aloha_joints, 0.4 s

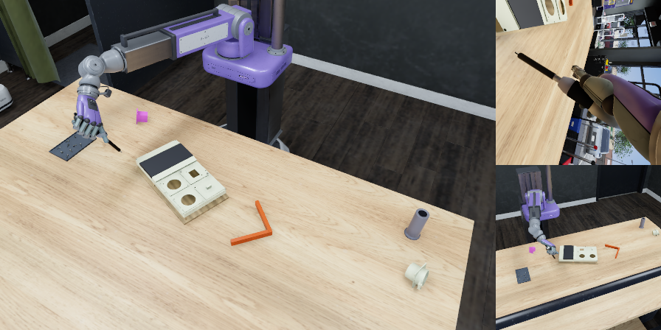R joints 13 96 176 39 -54 -108, 850 -95 190, 66 -26 -71, 37 93 0, 0, tips 66 95 79, 21 42 85, 5 34 80, -11 32 75, -27 36 70. Torso joints 530. Base. Camera 1426 809 1021, -62 -33 -71, -48 88 1
[0.233, 1.682, 0.176, 0.680, -0.946, -1.892, 0.00, 0.066, 0.095, 0.079, 0.021, 0.042, 0.085, 0.005, 0.034, 0.080, -0.011, 0.032, 0.075, -0.027, 0.036, 0.070, 0.530, 0.000, 0.000, 0.000]

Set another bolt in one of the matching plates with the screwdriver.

[0.109, 1.679, 0.146, 0.753, -0.845, -2.113, 0.00, 0.064, 0.096, 0.079, 0.021, 0.040, 0.081, 0.005, 0.034, 0.075, -0.011, 0.031, 0.071, -0.027, 0.036, 0.069, 0.530, 0.000, 0.000, 0.000]
